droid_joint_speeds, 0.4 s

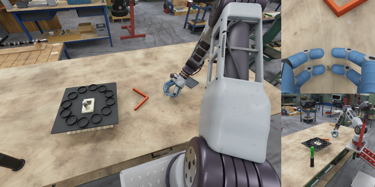R joints 31 56 96 32 62 -58, 747 -143 20, -14 63 -76, 99 8 -11, 12, tips 18 -14 130, 18 14 130, -18 14 131, -18 -14 130. Torso joints 405. Base. Head -16 48. Camera 290 168 614, 64 -18 -74, -27 -96 0

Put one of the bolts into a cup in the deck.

[0.27, 0.38, -0.32, 0.41, 0.75, -0.43, 0.90, 0.000, 0.000, 0.000, 0.000, 0.000, 0.000, 0.000, 0.000, 0.000, 0.000, 0.000, 0.000, 0.000, 0.000, 0.000, 0.000, 0.00, 0.00]
